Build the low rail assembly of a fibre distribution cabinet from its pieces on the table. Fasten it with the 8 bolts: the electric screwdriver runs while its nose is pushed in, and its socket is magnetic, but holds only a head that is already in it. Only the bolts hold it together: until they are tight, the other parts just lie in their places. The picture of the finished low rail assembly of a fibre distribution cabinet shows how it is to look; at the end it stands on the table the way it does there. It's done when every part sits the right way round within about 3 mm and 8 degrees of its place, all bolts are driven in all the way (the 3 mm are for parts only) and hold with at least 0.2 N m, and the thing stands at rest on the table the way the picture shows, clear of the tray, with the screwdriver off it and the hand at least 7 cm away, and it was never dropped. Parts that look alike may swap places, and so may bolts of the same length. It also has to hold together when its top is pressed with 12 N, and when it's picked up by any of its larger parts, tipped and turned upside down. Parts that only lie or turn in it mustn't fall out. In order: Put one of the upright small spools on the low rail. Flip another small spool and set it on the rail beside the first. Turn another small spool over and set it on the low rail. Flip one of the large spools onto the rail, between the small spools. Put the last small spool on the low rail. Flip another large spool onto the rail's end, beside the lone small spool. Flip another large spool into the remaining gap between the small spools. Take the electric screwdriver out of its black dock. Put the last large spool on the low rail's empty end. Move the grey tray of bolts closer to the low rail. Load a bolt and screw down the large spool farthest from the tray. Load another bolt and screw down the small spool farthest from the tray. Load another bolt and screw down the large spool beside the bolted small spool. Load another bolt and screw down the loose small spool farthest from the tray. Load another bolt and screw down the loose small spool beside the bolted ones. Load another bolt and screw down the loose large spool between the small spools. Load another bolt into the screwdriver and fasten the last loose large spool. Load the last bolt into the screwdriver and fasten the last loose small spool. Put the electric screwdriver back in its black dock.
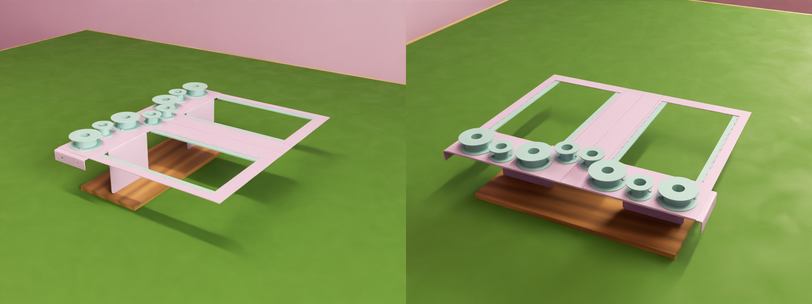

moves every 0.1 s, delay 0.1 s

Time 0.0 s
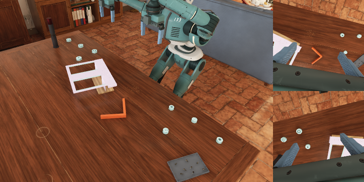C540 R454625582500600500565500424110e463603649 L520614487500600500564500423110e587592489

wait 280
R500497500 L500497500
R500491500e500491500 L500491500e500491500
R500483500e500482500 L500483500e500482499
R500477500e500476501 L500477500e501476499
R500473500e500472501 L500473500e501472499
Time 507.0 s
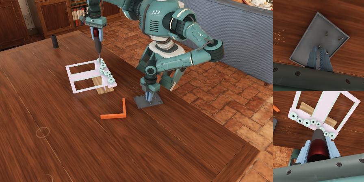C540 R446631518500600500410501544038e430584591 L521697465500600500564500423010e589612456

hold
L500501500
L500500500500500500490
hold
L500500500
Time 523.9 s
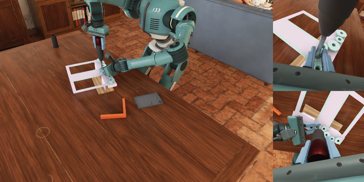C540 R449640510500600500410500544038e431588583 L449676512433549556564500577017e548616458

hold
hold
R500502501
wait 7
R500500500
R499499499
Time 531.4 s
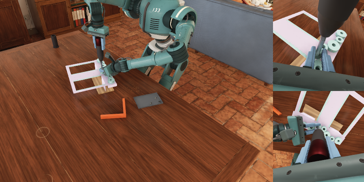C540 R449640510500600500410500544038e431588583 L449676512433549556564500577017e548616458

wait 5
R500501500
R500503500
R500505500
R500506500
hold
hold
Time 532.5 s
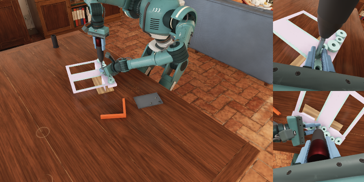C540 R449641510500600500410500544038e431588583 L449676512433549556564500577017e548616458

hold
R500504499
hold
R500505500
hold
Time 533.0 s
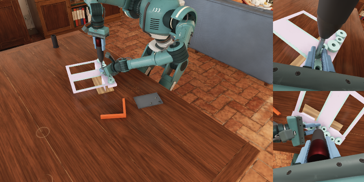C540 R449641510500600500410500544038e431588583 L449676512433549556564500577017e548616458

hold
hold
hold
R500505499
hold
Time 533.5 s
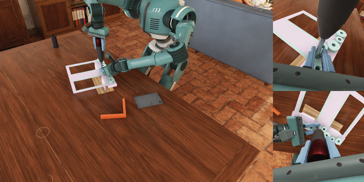C540 R449642510500600500410500544038e431588583 L449676512433549556564500577017e548616458

hold
hold
hold
R500505500
hold
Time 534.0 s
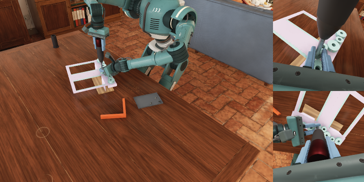C540 R450642510500600500410500544038e431589583 L449676512433549556564500577017e548616458

hold
hold
hold
hold
R499505500
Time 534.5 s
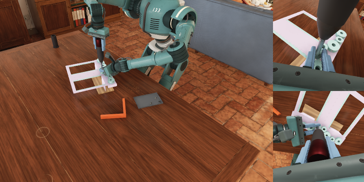C540 R450642510500600500410500544038e431589583 L449676512433549556564500577017e548616458

hold
hold
hold
R500505499
hold
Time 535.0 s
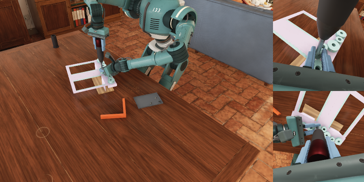C540 R449642510500600500410500544038e431589583 L449676512433549556564500577017e548616458

hold
hold
R500505500
hold
hold
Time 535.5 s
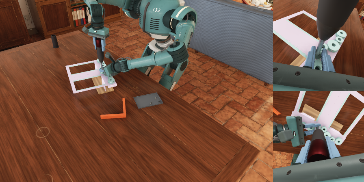C540 R449642510500600500410500544038e431589583 L449676512433549556564500577017e548616458

hold
hold
hold
hold
hold
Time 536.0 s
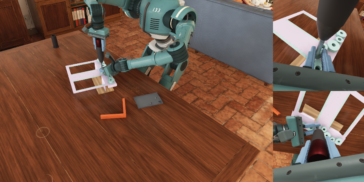C540 R449642510500600500410500544038e431589583 L449676512433549556564500577017e548616458

hold
Re494531497
hold
hold
R499505500
hold
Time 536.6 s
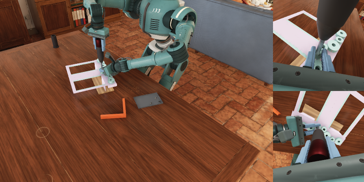C540 R449642510500600500410500544038e429596582 L449676512433549556564500577017e549616457

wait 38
R500503499
R500501499
R500498499
R500496499
R500492499
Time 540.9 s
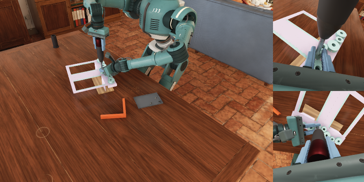C540 R449641510500600500410500544038e429596582 L449676512433549556564500577017e549616457

R500486500
R501479500 L502501499
R500478500 L504498497
R499481500 L510495492500499499500
R500486500 L518492487500499498500
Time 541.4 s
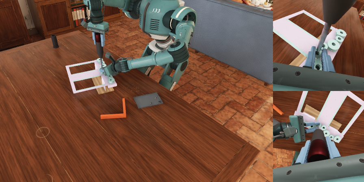C540 R449634510500600500410500544038e430592582 L450676511433549556564500577017e549615457

R501492500 L529492482501496492500
L538492480503492484494
L545494480504487477500
L551496480505483472500
L547499481504483474500e512446512
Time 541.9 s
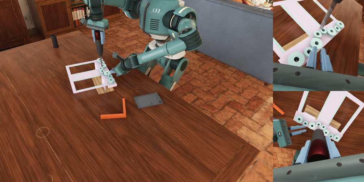C540 R449631510500600500410500544038e431591581 L468672501440564549549482585011e560598456

L539503484502485478500e516472507
L533506486501486481500e520492501
R500499500 L535509485501485481500e524501499
L541512482500481479500
L548516479499477476500
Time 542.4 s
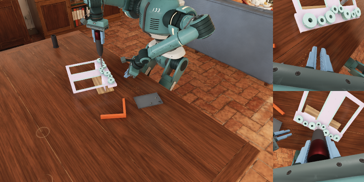C540 R449631510500600500410500544038e431590581 L488674493456582537513466593011e570585458

L551518477498474476500
L553519477496473476500
L555519477494472477500
L555518477493471479500e534524503
L554517477492471481500e534528504
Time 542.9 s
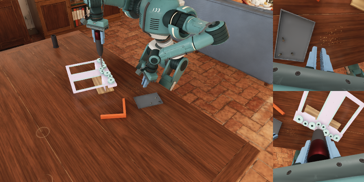C540 R449631510500600500410500544038e431590581 L515684480481597515456478587011e588591458

L547516479491474483500e527526505
L531517487493483488500e513519502
L515516495497492494500
L506509499499497498500
hold
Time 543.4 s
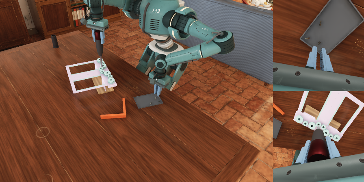C540 R449631510500600500410500544038e431591581 L532692472499600501428498569011e599603460

hold
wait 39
L500501500
L499503499e498504499
L497505498
L496508497e493505497
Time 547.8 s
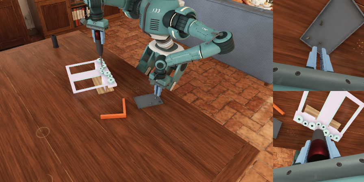C540 R449631510500600500410500544038e431591581 L532693472499600501428499569011e599604460

L495510496
L497510497e495506498
L499508498
L500505499e501506500
L500502500
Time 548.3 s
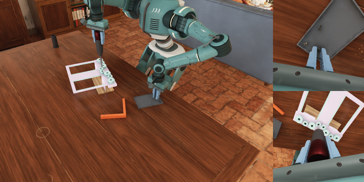C540 R449631510500600500410500544038e431591581 L530698471499600501428499569011e596606458

Le502505500
L500500500
hold
hold
L500500500500500500489
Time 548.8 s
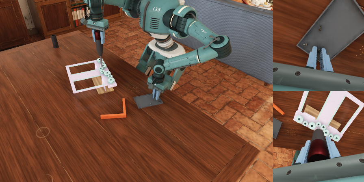C540 R449631510500600500410500544038e431590581 L530698471499600501428498569011e596608458

Le501504500
hold
hold
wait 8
L499500499
L497500497e499503499
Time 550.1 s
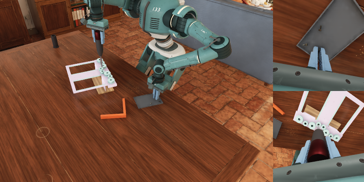C540 R449631510500600500410500544038e431590582 L530698471499600501428499569006e597609459

L496500496
L496500496e498505499
L497500497
L499500499500500500514
L500500500500500500505
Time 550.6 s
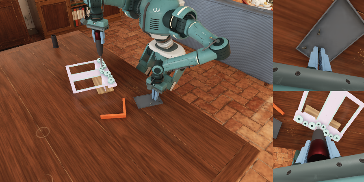C540 R449631510500600500410500544038e431591581 L528698469499600501428499569006e596610458

hold
L500498500
L500496500
L500491500
L501486501
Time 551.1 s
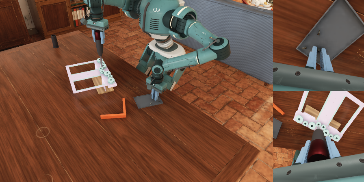C540 R449631510500600500410500544038e431590581 L528697469499600501428499569011e596610458

L503488503
L505494506500500500503
L505499506
L503500503500500500496
L501500501
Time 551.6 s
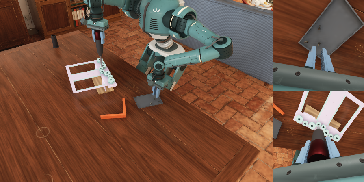C540 R449631510500600500410500544038e431591581 L530693471499600501428498569014e600610460

hold
hold
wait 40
L500502500
L500506499
L500510499
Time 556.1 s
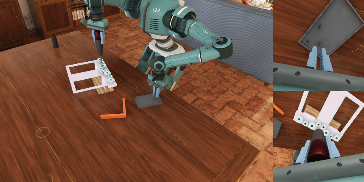C540 R449631510500600500410500544038e431590581 L530693471499600501428498569010e600610460

L500511499
L500509499
L501505499
L501503500
hold
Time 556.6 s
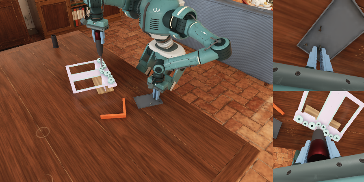C540 R449631510500600500410500544038e431590581 L530698471499600501428498569010e598611459

hold
L500500500500500500490
hold
hold
hold
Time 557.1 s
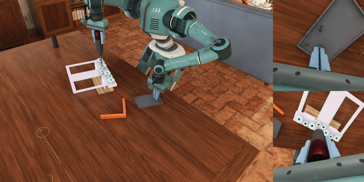C540 R449631510500600500410500544038e431590581 L530698471499600501428499569002e598611459

hold
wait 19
R509495499 L500497500
R523488496 L500490500
R537482493 L497484502501503502500
R545480491 L493480505503507505500
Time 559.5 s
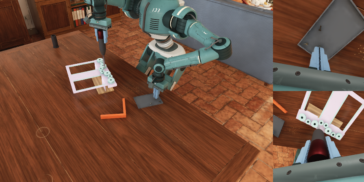C540 R455628509500600500410500544038e432589580 L530695471499600501428498569001e599611459

R546480490 L485481509507514510500
R542481490 L476485514510521516500
R530487493 L471490517510524520500
R514495497 L469491518509525523500
R503500500 L469490517508525525500
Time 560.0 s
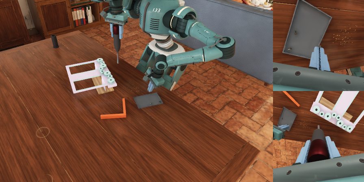C540 R476620504500600500410500544038e442583570 L519687478477595519458472586001e603610461

R500502501 L468489517506524526500
L469490517504523527500
R500501500 L470489517503522529500
R500501500 L471489517501520530500e494505498
R500502500 L471488517500518531500
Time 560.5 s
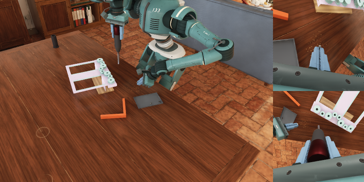C540 R476622504500600500410500544038e442583569 L503681487448574543515458589001e602613461

R500501500 L471488517499517532500
R500501500 L471488517498515532500
R500500500 L471487517496513533500
R500500500 L472487516496511533500
L474488516496508528500
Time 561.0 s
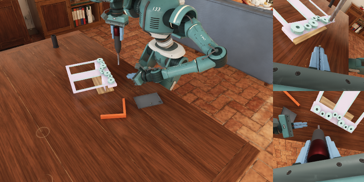C540 R476623504500600500410500544038e442583569 L488675496429539559557483580001e597622460

L475491517497504519500
L480495515498502510500e484514498
L486498512
L492498507500500501500
hold
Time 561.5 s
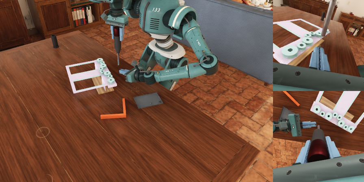C540 R476623504500600500410500544038e442584569 L478672503425523562564500577001e590632460

L500500501
hold
hold
L500500500
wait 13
R500500500
R501501499
R502504498
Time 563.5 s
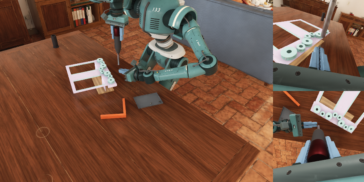C540 R476623504500600500410500544038e442584569 L478672503425523562564500577001e589633460

R503506497
R503508497
R503508498
R502506499 L500499500
R501504500
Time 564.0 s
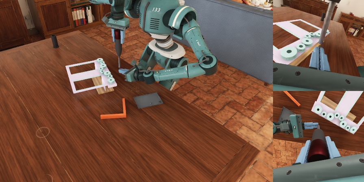C540 R477627503500600500410500544038e442586568 L478672503425523562564500577001e589633460

R500502500500494500500
R500501500500483500500
R500501500500474500500
R500501500500468500500
R500501501500464500500
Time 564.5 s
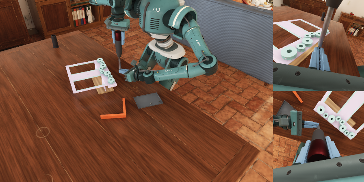C540 R477628503500600500403500524038e442587568 L478672503425524562564500577001e589632460

R500501501500464500500
R500501500500464500500
R500501500501464500500
R501501500501464500500e502496501
R501501500500464500500
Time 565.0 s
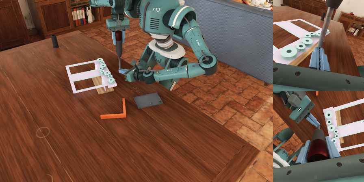C540 R477628503501600500409500460038e442590567 L478672503425524562564500577001e589632460

R500500500500464500500
R500500500500463500500
R500501499500463500500
R501501499500464500500
R501501500500468500500e500499500
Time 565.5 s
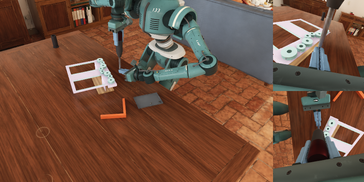C540 R477628503501600500453500412038e442590567 L478672503425524562564500577001e589633459

R501500501500476500500e500493503
R500500501500485500500e500491504
R500500500
R499499500
hold
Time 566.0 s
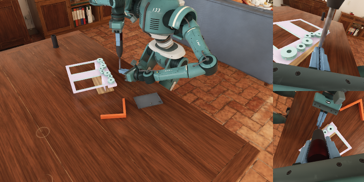C540 R478628503500600500489501401038e442587567 L478672503425524562564500577001e589633460

hold
hold
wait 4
R500500500500502500500
R501501500500505500500
R501501500500514500500
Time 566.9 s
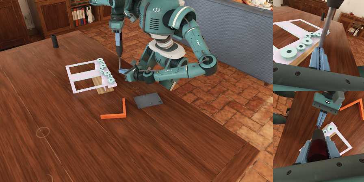C540 R477628503501600501487501401038e442587567 L478672503425524562564500577001e589633460

R500501500500527500500
R500501500500536500500
R500500500500538500500
R500500501500539500500
R500500501499539500500
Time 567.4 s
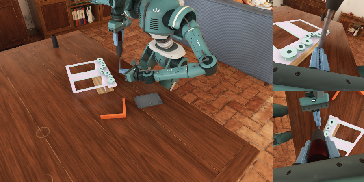C540 R477629503500600501437501422038e443586568 L478671503425523562564500577001e589633460

R500500501500539500500
R500499500500539500500
R500499500500539500500
R500500501500539500500
R500500501500539500500e502491503
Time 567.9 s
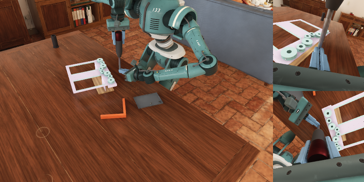C540 R477629503501600500401501483038e443583569 L478672503425523562564500577001e589633460

R500500501500539500500
R499500500500535500500
R500499500500527500500
R500498500501517501500
R501498500
